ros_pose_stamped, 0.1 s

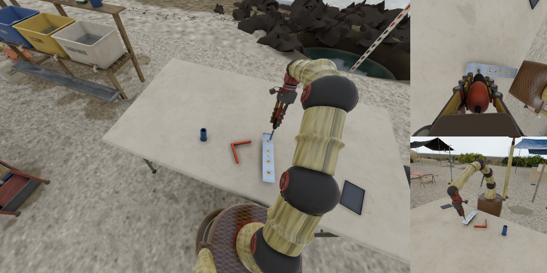R 638 -111 173, -43 1 -90, -88 -22 41, 31. Base. Camera 51 201 869, 52 8 -85, 16 -99 0
pose: {position: {x: 0.6380, y: -0.1109, z: 0.1734}, orientation: {x: 0.762, y: -0.610, z: -0.175, w: 0.131}}
gripper: {position: 0.0308}
base: {forward: 0.0000, left: 0.0000, turn_left: 0.000}

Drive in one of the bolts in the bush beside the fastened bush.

pose: {position: {x: 0.6085, y: -0.1125, z: 0.1834}, orientation: {x: 0.796, y: -0.582, z: -0.139, w: 0.090}}
gripper: {position: 0.0148}
